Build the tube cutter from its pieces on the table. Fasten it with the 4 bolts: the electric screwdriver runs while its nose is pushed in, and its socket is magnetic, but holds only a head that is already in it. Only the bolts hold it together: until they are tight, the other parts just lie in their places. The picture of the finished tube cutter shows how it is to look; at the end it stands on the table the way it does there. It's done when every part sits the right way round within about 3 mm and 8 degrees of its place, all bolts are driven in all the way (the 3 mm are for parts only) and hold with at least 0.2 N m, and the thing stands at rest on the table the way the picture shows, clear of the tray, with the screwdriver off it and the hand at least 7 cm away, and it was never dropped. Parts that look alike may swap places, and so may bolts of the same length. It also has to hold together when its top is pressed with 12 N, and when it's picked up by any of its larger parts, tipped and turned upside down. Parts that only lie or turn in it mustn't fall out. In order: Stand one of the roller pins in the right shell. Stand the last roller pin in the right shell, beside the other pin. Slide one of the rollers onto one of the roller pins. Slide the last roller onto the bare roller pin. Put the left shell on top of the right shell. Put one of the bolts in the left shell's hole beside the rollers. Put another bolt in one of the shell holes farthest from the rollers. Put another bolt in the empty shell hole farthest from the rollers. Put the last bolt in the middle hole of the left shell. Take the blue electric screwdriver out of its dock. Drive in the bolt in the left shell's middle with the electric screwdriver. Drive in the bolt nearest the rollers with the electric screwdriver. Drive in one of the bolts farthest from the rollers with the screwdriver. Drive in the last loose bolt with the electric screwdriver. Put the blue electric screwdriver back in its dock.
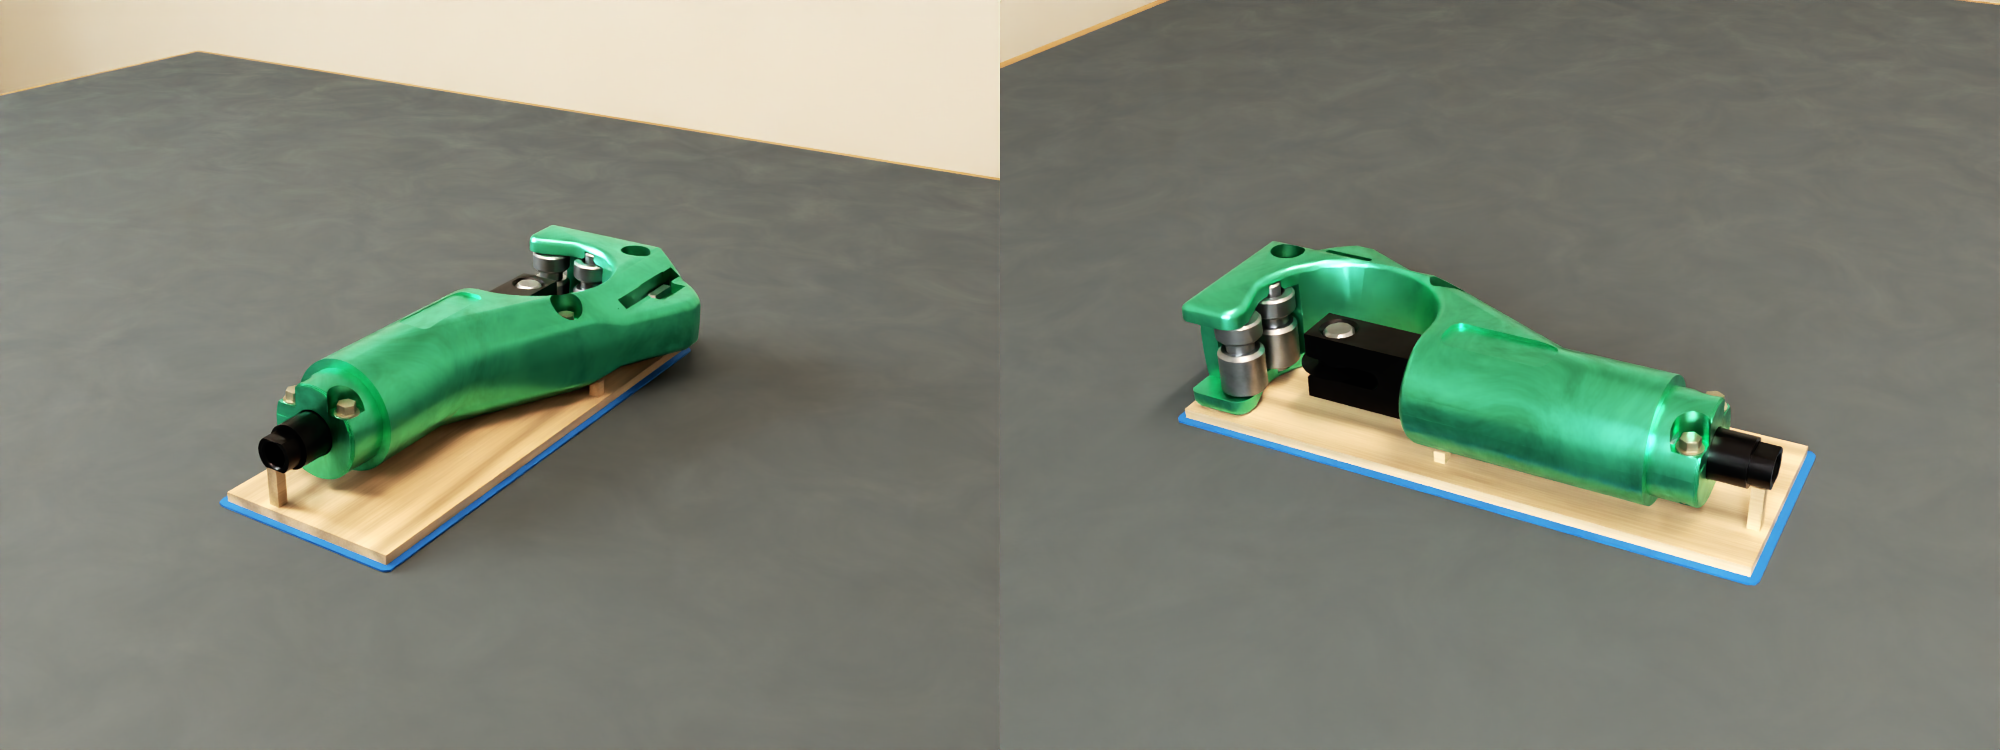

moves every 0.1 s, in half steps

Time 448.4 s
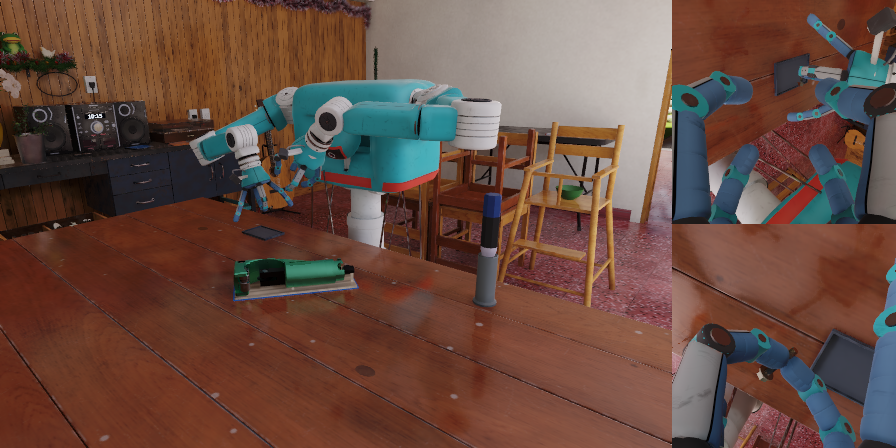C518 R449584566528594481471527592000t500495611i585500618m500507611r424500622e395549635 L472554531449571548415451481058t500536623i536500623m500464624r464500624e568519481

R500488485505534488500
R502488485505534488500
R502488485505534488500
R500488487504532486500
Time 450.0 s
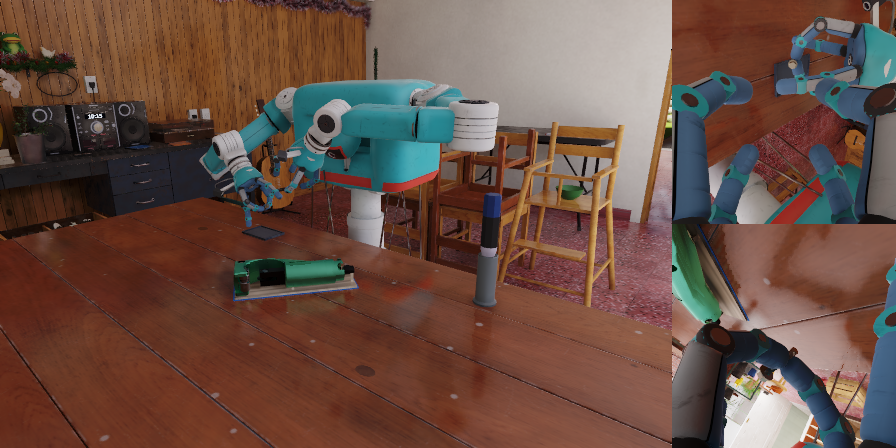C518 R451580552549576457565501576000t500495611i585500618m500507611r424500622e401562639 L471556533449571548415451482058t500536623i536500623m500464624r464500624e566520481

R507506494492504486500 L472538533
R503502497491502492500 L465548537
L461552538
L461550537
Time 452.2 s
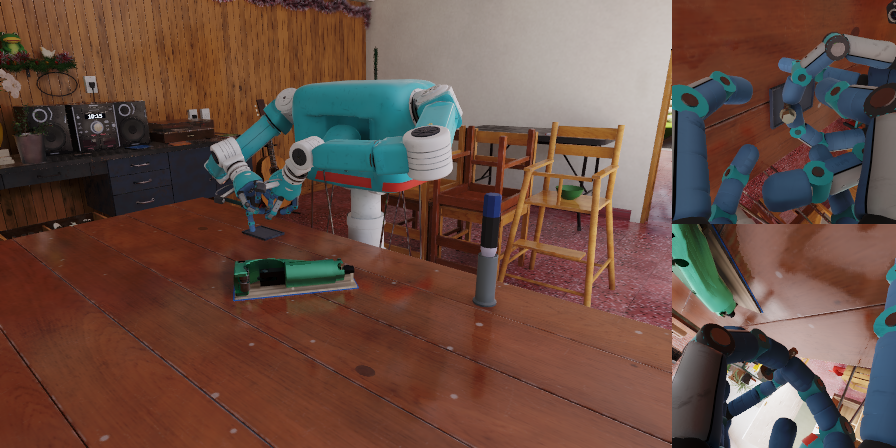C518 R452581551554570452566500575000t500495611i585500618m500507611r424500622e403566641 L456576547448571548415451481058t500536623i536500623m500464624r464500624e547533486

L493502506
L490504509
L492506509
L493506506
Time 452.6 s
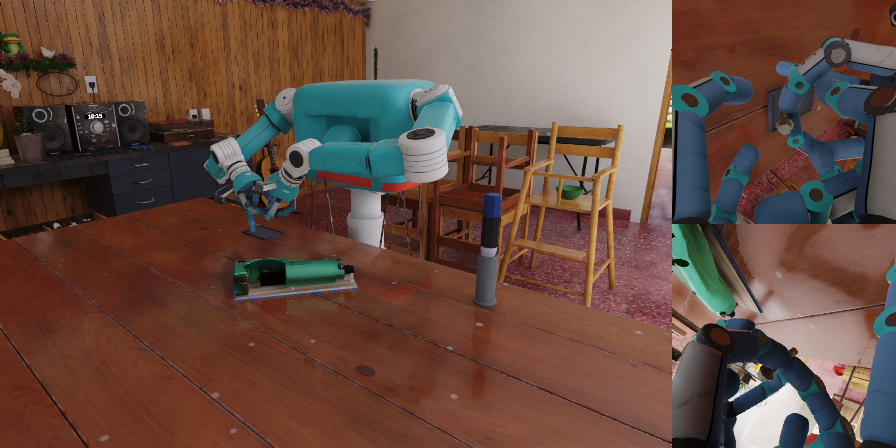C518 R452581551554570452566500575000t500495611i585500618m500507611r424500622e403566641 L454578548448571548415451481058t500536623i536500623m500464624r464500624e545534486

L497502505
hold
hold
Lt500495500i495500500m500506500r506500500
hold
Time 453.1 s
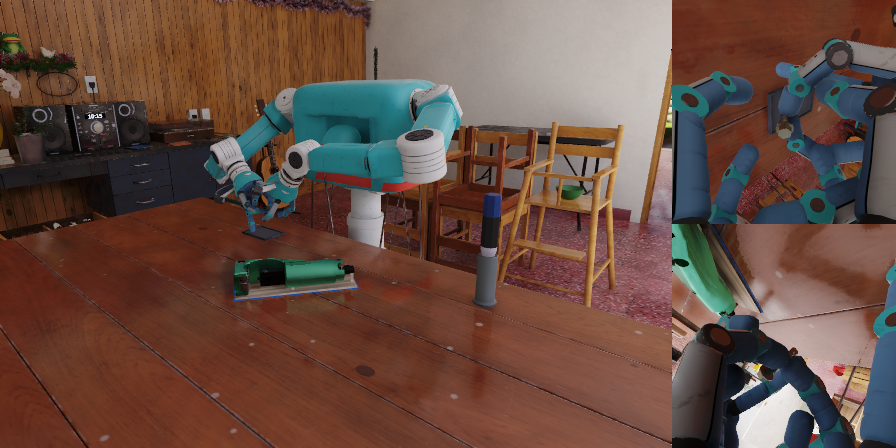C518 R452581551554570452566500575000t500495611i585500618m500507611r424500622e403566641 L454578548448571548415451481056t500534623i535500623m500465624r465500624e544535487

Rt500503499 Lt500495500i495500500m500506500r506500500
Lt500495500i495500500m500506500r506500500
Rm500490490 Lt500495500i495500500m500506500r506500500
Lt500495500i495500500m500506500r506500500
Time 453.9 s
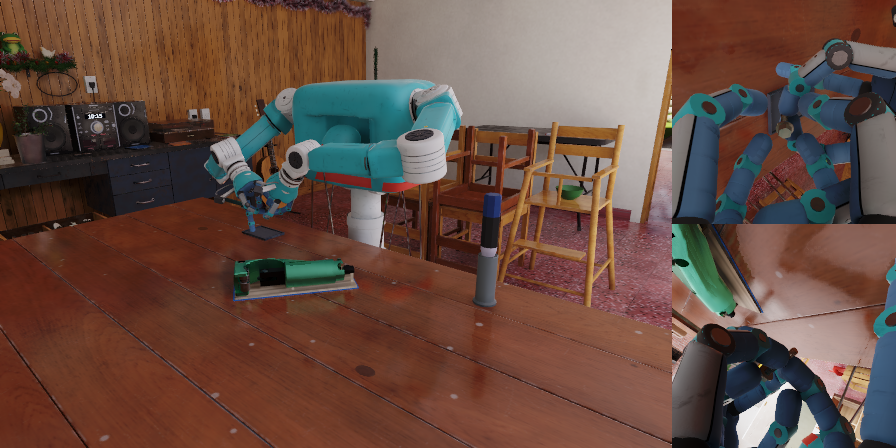C518 R452581551554570452566500575000t500495611i585500618m500507611r424500622e403566641 L454578548448571548415451481028t500521623i523500623m500480624r480500624e544535487

Lt500495500i494500500m500506499r507500499
Lt500495500i494500500m500506500r506500500
Lt500495500i494500500m500505500r505500500
Lt500495500i494500500m500505500r506500500
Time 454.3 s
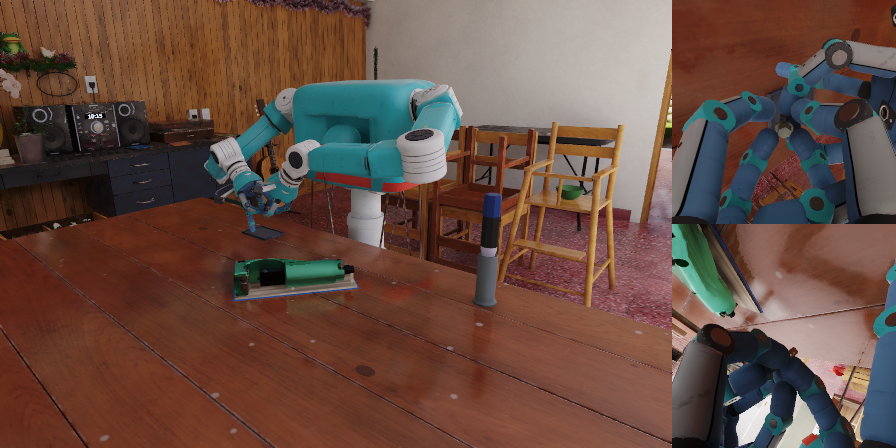C518 R452581551554570452566500575000t500495611i585500618m500507611r424500622e403566641 L454578548448571548415451481016t500515623i516500624m500486623r485500624e544535487

R502496501 Lt500495500i494500500m500506500r506500500
Lt500495500i494500500m500505500r506500500
Lt500495500i494500499m500506500r507500499
Lt500500499i497500499m500501499r507500499
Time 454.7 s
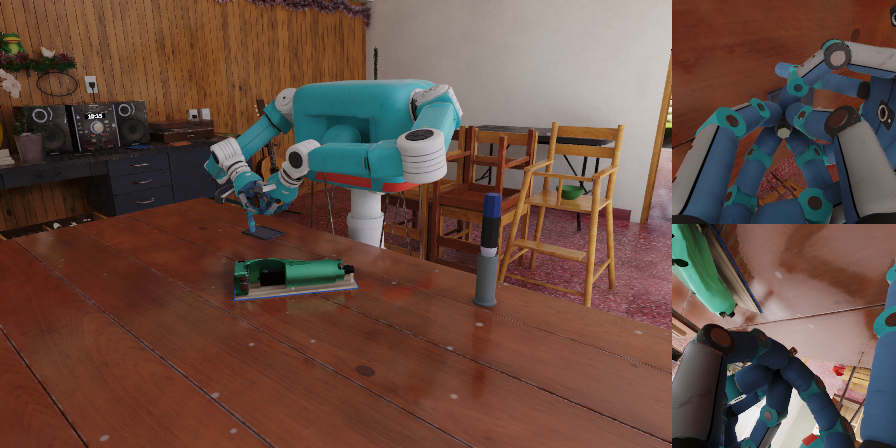C518 R452581551554570452566500575000t500494612i585500618m500507610r424500622e403566641 L454578548448571548415451481007t500511624i511500624m500490624r490500625e544535487

Rt500503498 Lt500496498i494500497m500506497r506500497
Rt500506495m500495498 Li494500496m500506496r506500496
Lt500496498i494500497
Rt500504496m500497499
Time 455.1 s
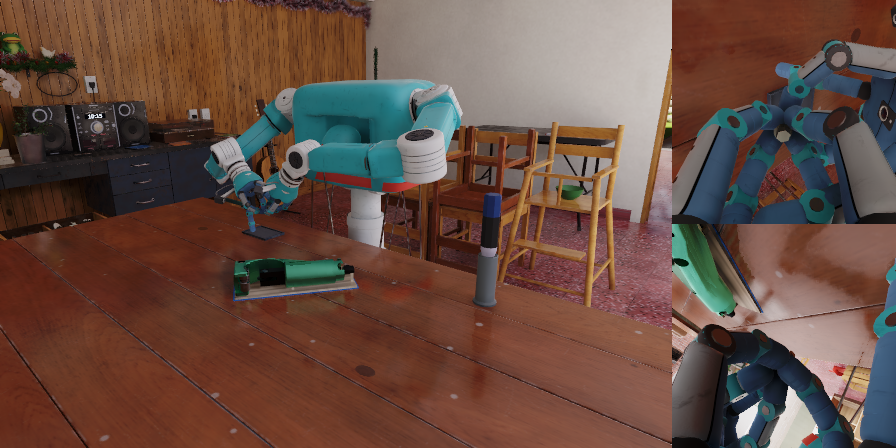C518 R452581551554570452566501575000t500495611i585500618m500504609r424500622e403566641 L454578548448571548415451481003t500509623i509500623m500492623r494500623e544535487

Rt500504497i502500499m500496498r497500499 Lr504500498
Rt500502499m500497498r496500498 Li495500498
Rt500502499i503500498r495500498
Rt500499500i504500497m500500499r493500496
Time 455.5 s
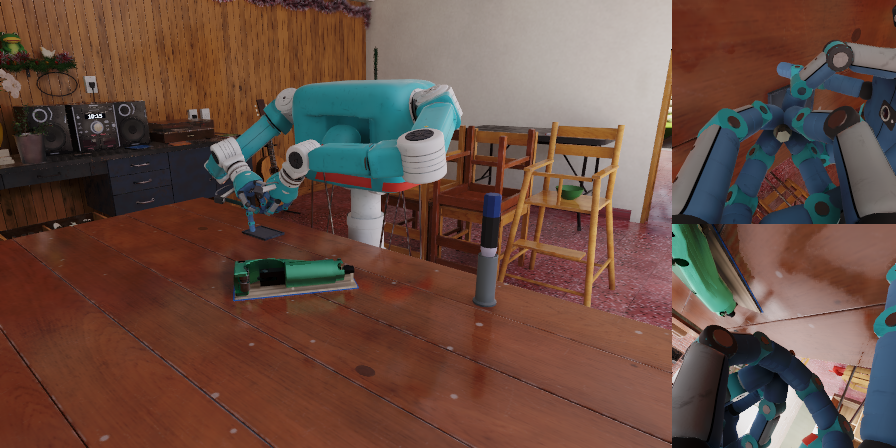C518 R452581551554570452566500575000t500497610i586500617m500504609r421500620e403566641 L454578548448571548415451481003t500509623i509500623m500492623r494500623e544535487

Rt500494501i506500495m500505501r488500492
Rt500491502i505500496m500508502r485500490
Rt500492501i510500492m500508502 Li495500497
Rr492500494
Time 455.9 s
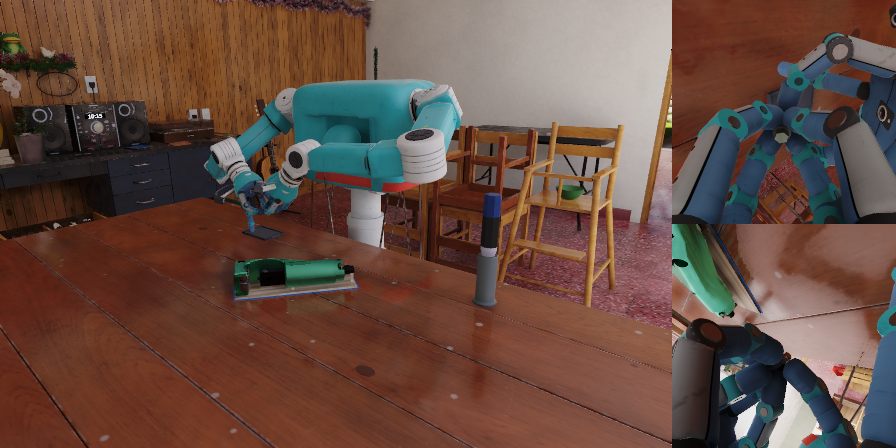C518 R452581551554570452566500575008t500489611i590500614m500510611r411500614e403566641 L454578548448571548415451481002t500508622i509500623m500492623r494500623e544534487

R502496499500500500500r492500494
Ri503500497r491500493
R501494502t500498500m500502500r489500491 L501500502
R497494505i501500499r489500490
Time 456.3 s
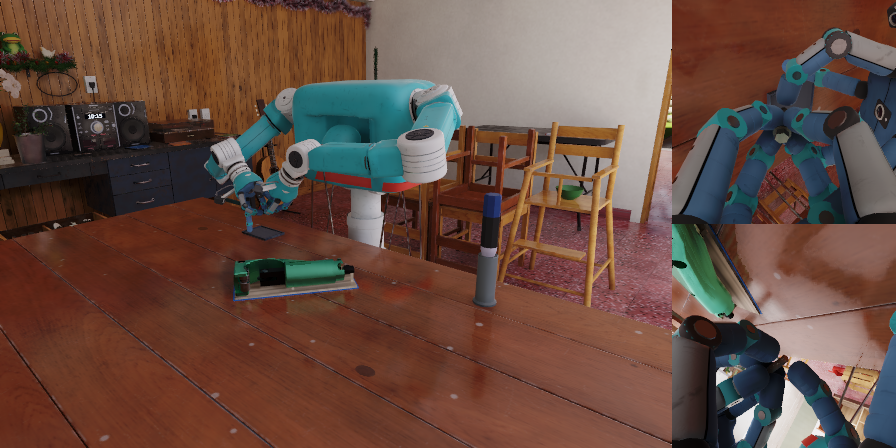C518 R452581551553570453566500575013t500487611i595500610m500513611r410500614e403566641 L454578548448571548415451481002t500508622i509500623m500493623r494500623e544534487

R494496508i503500497r489500489
R487492514i503500497r488500489
R480486523r488500488
R470476532i502500498
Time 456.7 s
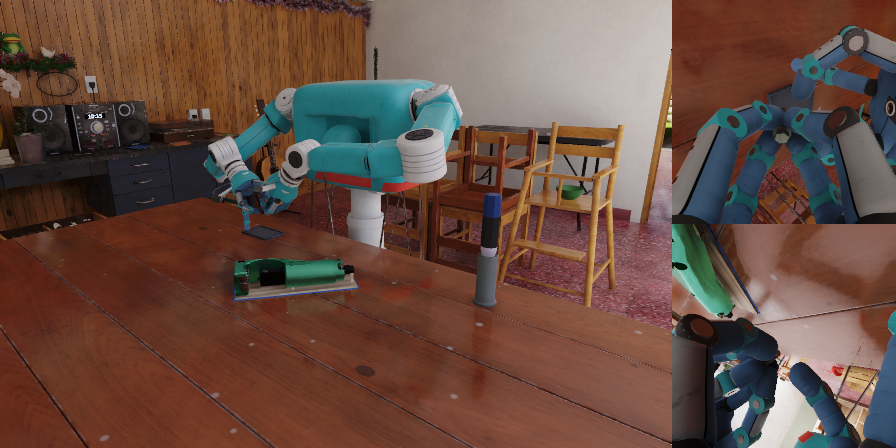C518 R449580554553570452566500575016t500485611i594500610m500514611r403500607e402565645 L454578548448571548415451481002t500508622i509500623m500493623r494500623e544534487

R466466535r494500494 L504496499
R471468529i502500498r499500499 L512488490r504499498
R474470524502498501500r505500505 L519480478497498497500i495499498r504499498
R464464527506498507500r506500506 L518482463492496488500i495499498r504499498
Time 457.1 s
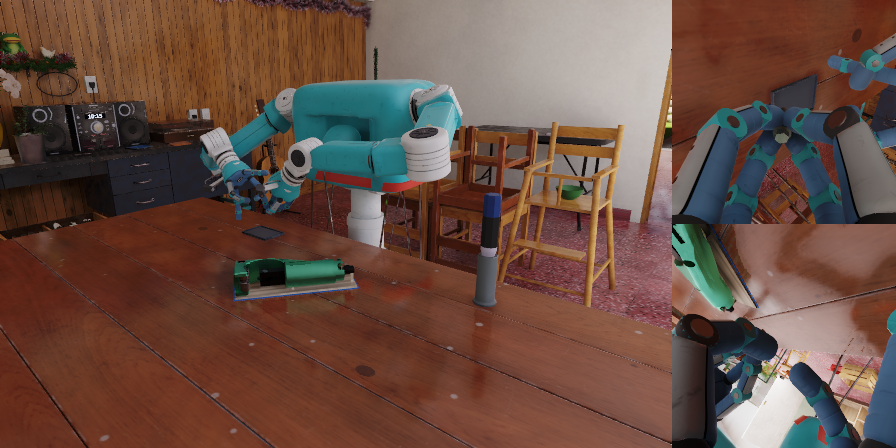C518 R442574560553570453566500575016t500485611i594500611m500515611r398500603e398560651 L456576546449572547415452481002t500508622i509500623m500493623r494500623e546533486

R451462531510500512500r505500505 L514488450490494480500i495499498r504499498
R447474532518500518500 L512496442486490475500r504499498
R448484528521500523500i502500498 L512504440483490472500i495499497m500505497r504499498
R449492523522500525500 L510506441483490472500i495499497r504499498
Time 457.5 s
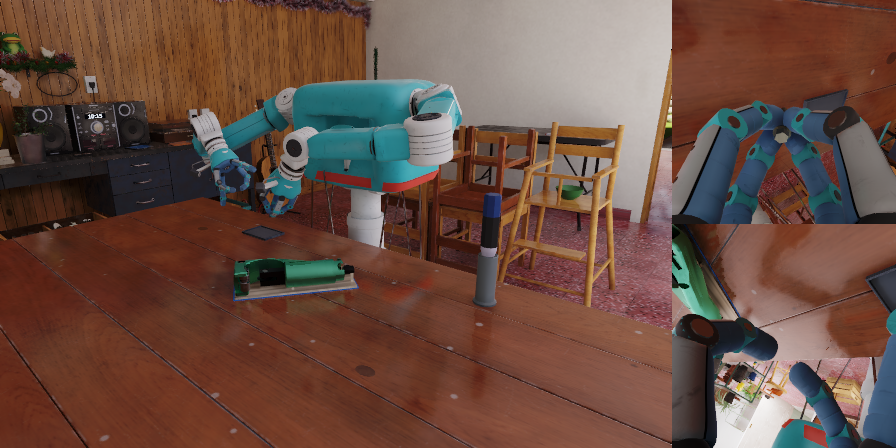C518 R430569567543582462566500575016t500485611i594500611m500515611r403500608e393550653 L459576533460584536408466479002t500508622i509500623m500493623r494500623e546525484

R449498523524500526500 L508504441481488472500t500499500r504499498
R450500523524500526500i502500498 L509506439481488472500i495499498r504499498e478464504
R456498521519500523500e491474490 L512510440481488472500i495499498r504499498
R467496516513500517500 L512508440479488473500t500498499i495499498r504499498
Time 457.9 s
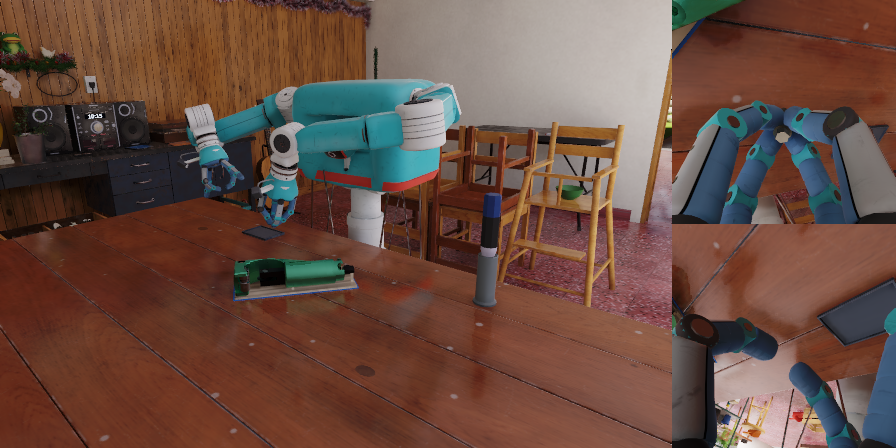C518 R419570572527593477566500575016t500485611i592500612m500515611r403500608e390542651 L462579519477595521405483474002t500508623i509500623m500493622r494500623e542518485

R480498510509500510500i502500498 L512508440480488475500i495499497m499505498r504499498
R491496505506500505500 L510506441481488477500i495499497r504499498
Ri504500496 L509508445481488477500i495499497r504499498
L506514457484490482500i495499498m499505498r504499498
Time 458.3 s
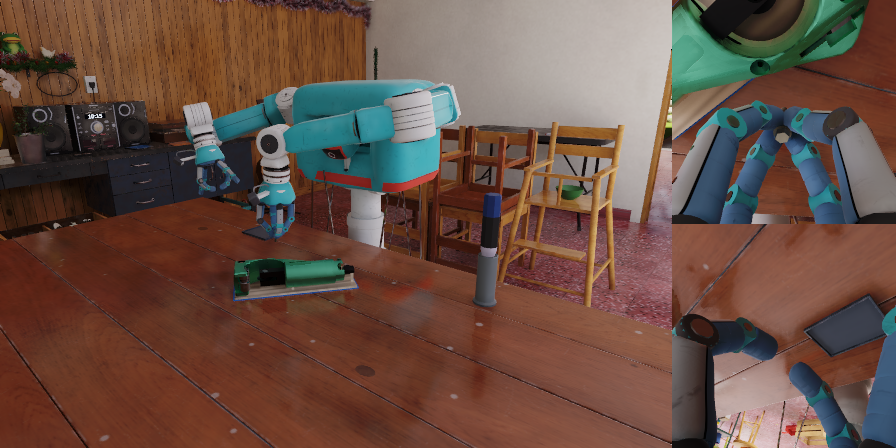C518 R416570573522596481566499575016t500485611i592500613m500515611r403500608e389540650 L464582506495600506406497467002t500508622i509500623m500493623r494500623e537515487

L506524471488494489500i495499498m499505498r504499498
L506528486i495499498m499505498r504499498
R502496501 L503524497498500499500i495499497m499505497r504499498
L500512500i495499497m499505497r503499498
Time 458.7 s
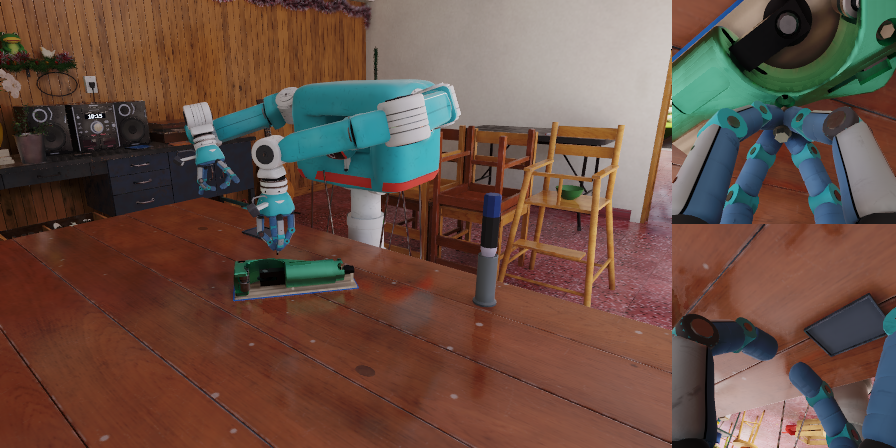C518 R416570573523596481566499575016t500485611i592500612m500515611r403500608e389540650 L465588501500600500407500464002t500508622i509500623m500493623r494500623e534517488

Li495499497m499505497r503499498
Li495499498m499504498r503499498
Li495499498m499504498r504499498
Li495499498m499504498
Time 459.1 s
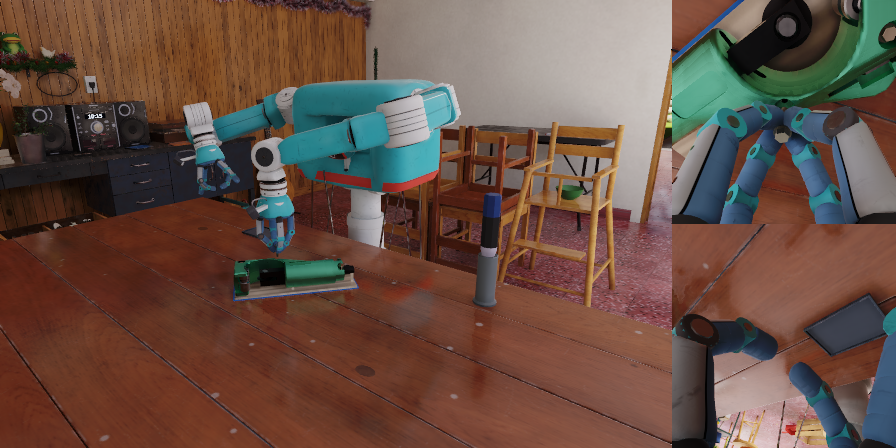C518 R416570573523596481566499575016t500485611i592500612m500515611r403500608e389540650 L465588501500600500407500464002t500508622i509500623m500493623r494500623e534517488

Li495499498m499505498r503499499
Li495499498m499505498
Li495499497m499505497r504499498
Li495499497m499505497r504499498
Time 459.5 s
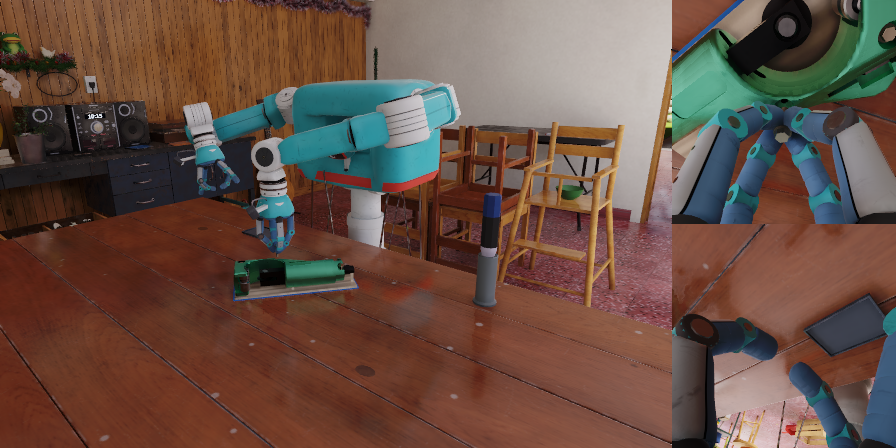C518 R416570573523596481566499575016t500485611i592500612m500515611r403500608e389540650 L465588501500600500407500464002t500508622i509500623m500493623r493500623e534517488

Li495499497m499505497r504499498
Li495499498m499504498r504499498
Li495499498m499504498r504499498
Li495499498m499505498r504499498
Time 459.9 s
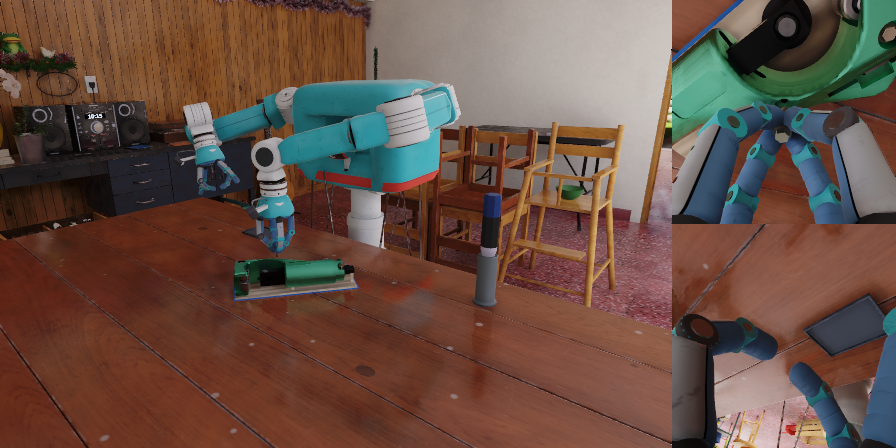C518 R416570573523596481566499575016t500485611i592500612m500515611r403500608e389540650 L465588501500600500407500464002t500508622i509500623m500493623r494500623e534517488

Li495499498m499505498
Li495499497m499505497
L503500503i495499497m499505497
L505506503i495499497m499505497
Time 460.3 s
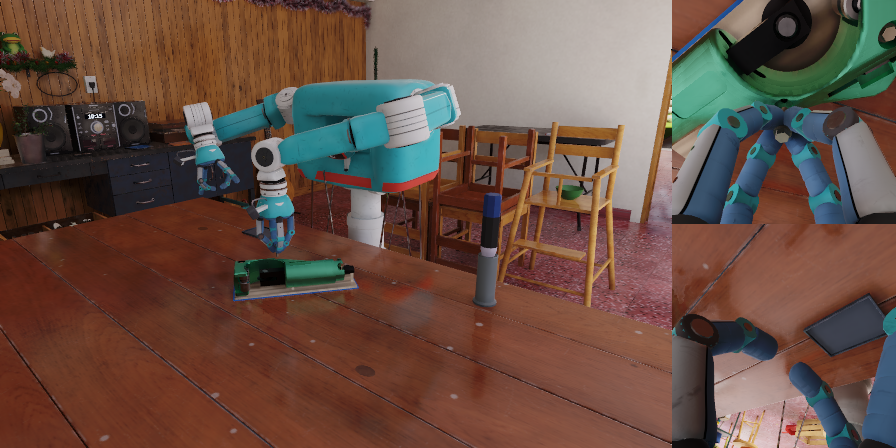C518 R416570573523596481566499575016t500485611i592500612m500515611r403500608e389540650 L465589501500600500407500464002t500508622i509500623m500493623r494500623e534518488

L505510503i495499498m499504498
L502510501i495499498m499504498
L502508501i495499498m499505498
L502506501i495499497m499505497
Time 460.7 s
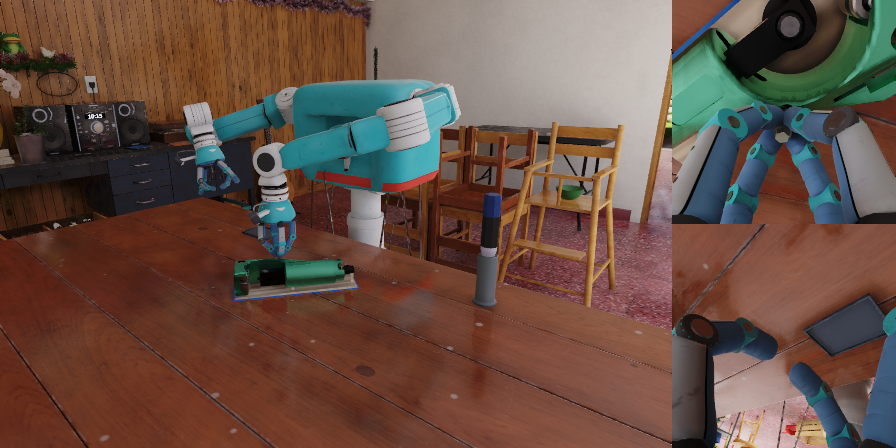C518 R416570573523596481566499575016t500485611i592500612m500515611r403500608e389540650 L466592501500600500407500464002t500508622i509500623m500493623r494500623e534519488

L501504502i495499497m499505497
L500504500i495499497m499505497
L500502500i496499498m499504497
Li497499499m499504498r503500499
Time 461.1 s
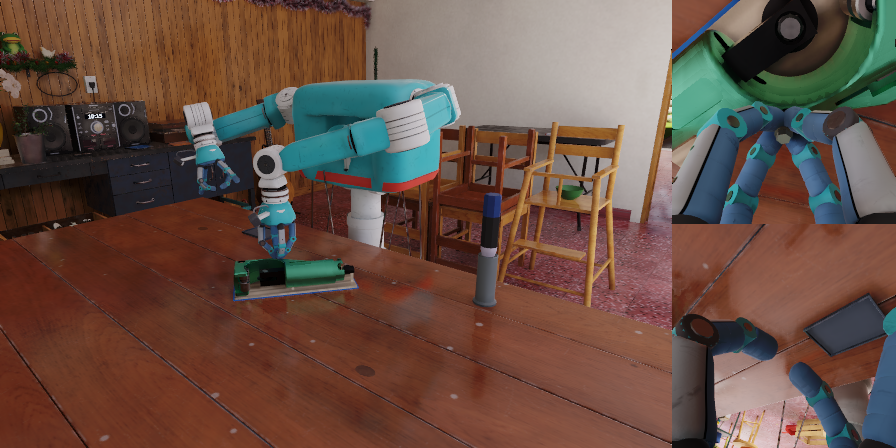C518 R416570573523596481566499575016t500485611i592500612m500515611r403500608e389540650 L466593501500600500407500464001t500508622i508500622m500493622r493500623e534520488

Li497499499m499505498
Li497499499m498505498r504500498
Li497499499m498505497
Li497499499m498505497
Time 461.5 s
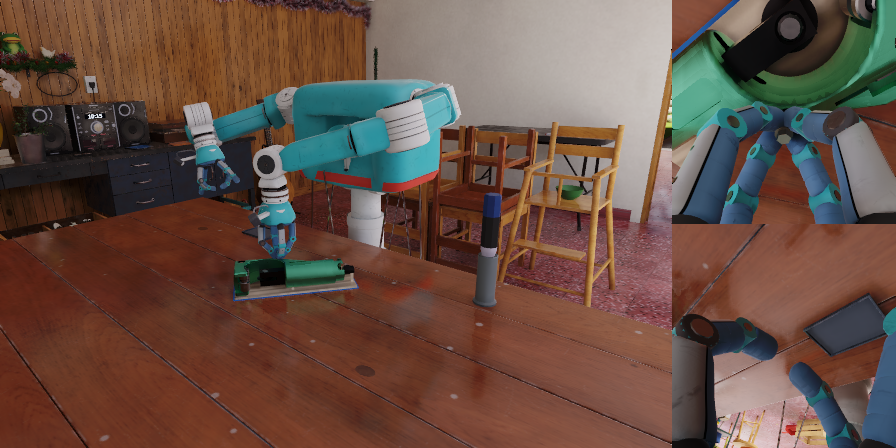C518 R416570573523596481566499575016t500485611i592500612m500515611r403500608e389540650 L466592501500600500407500464001t500508622i508500622m500493623r493500623e534520488

Li497499500m498505498
Li497499500m498504498
Li498499500m498505498
Li498499499m498505497
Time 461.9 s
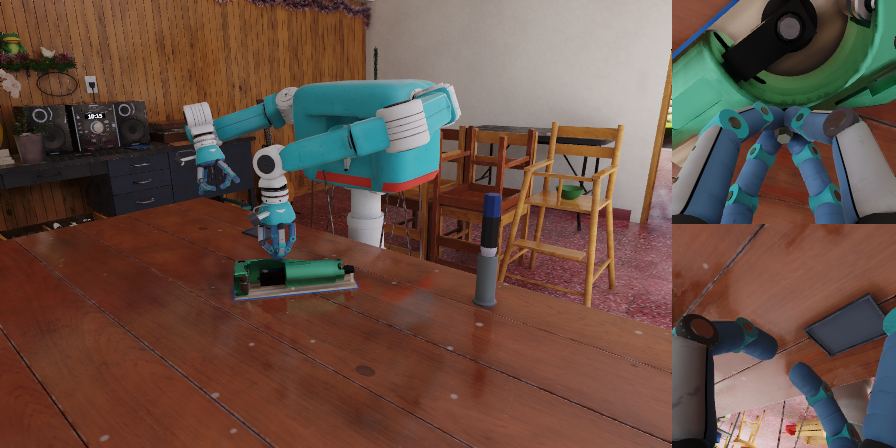C518 R416570573523596481566499575016t500485611i592500612m500515611r403500608e389540650 L466592501500600500407500464002t500508622i508500622m500493623r493500623e534520488

Li498499499m498505497
L501500502i498499499m498505497
Li498499500m498504498
L501502502i498499500m498505498
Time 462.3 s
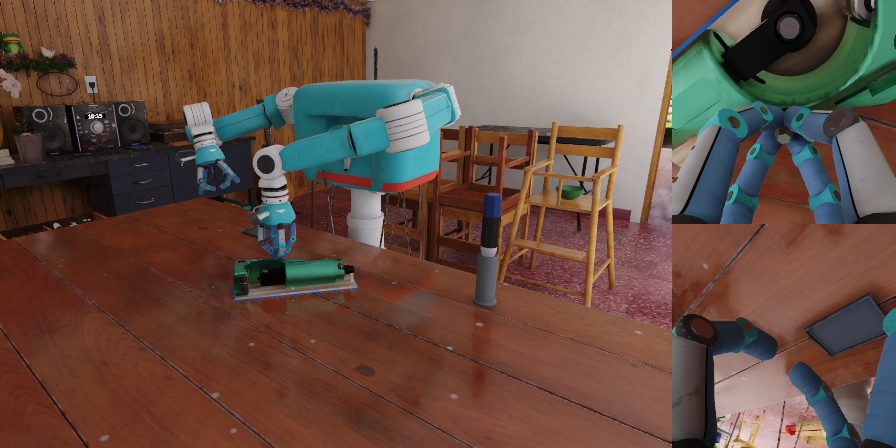C518 R416570573523596481566499575016t500485611i592500612m500515611r403500608e389540650 L466592501500600500407500464001t500508622i508500622m500493622r493500623e534520488

L501504502i498499499m498505497
Li498499499m498505497
L502504501502500499500i498499499m498505497
Li498499500m498504498
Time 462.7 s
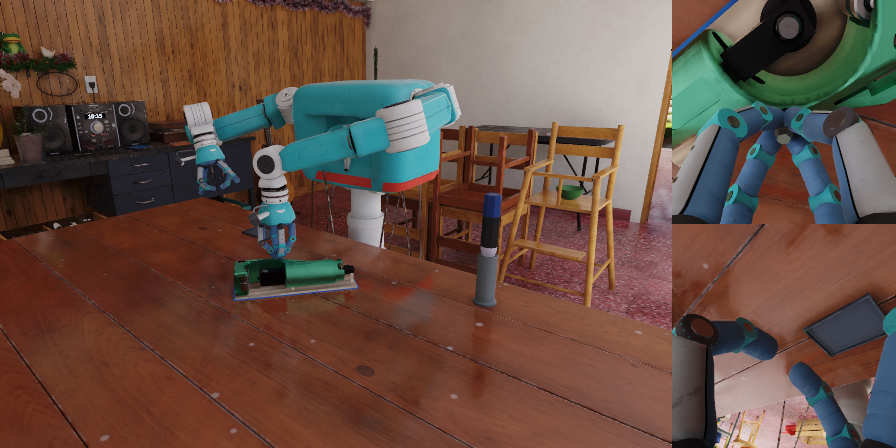C518 R416570573523596481566499575016t500485611i592500612m500515611r403500608e389540650 L466593502500600500407500464001t500508622i508500622m500493622r493500623e534520488

Li498499500m498505498
Li498499500m498505498
Li498499500m498505498
Li498499500m498505497
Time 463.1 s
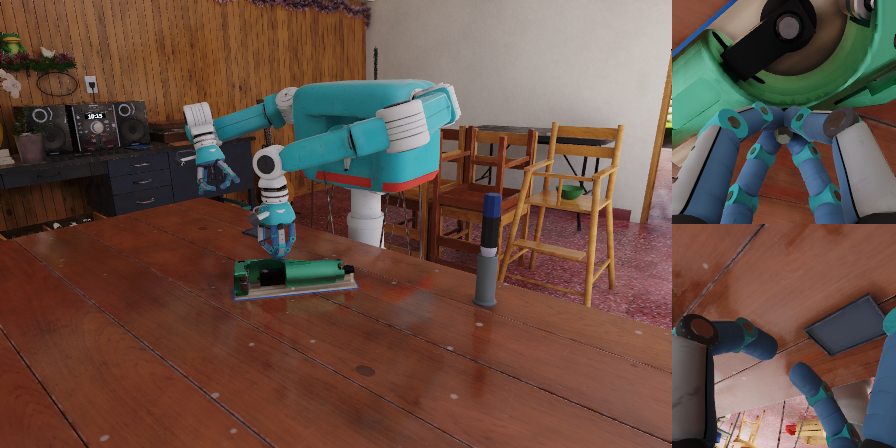C518 R416570573523596481566499575016t500485611i592500612m500515611r403500608e389540650 L466592502500600500407500464001t500508622i508500622m500493623r493500623e534520488

Li498499500m498505497
Li499499499m498505497
Lt500499500i499500500m499502499r502500499
L500502500t500501500i501500500m500499500r499500500
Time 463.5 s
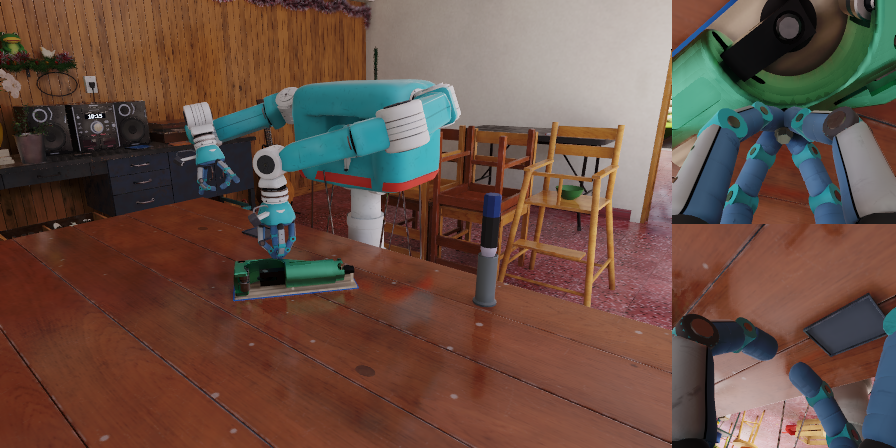C518 R416570573523596481566499575016t500485611i592500612m500515611r403500608e389540650 L466593502500600500407500464001t500508622i508500622m500493623r493500623e534520488

Lt500502500i502500500m500498500r498500500
Lt500503500i503500500m500498500r497500500
hold
Lt500504501i503500501m500499500
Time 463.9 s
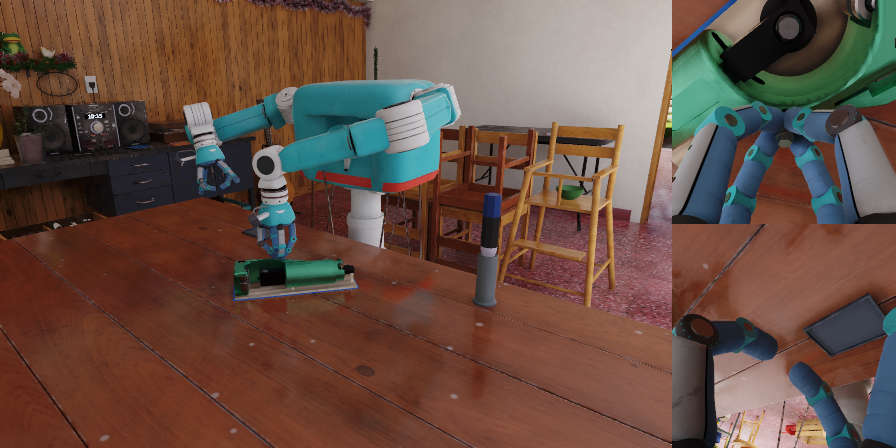C518 R416570573523596481566499575016t500485611i592500612m500515611r403500608e389540650 L466593501500600501407500464004t500508621i508500621m500491623r490500623e534520488

L500498500t500506502i506500502m500498500r498500500
L500494500t500507502i507500502m500498500
L499490498t500507502i507500503
L499488498t500507502i506500502
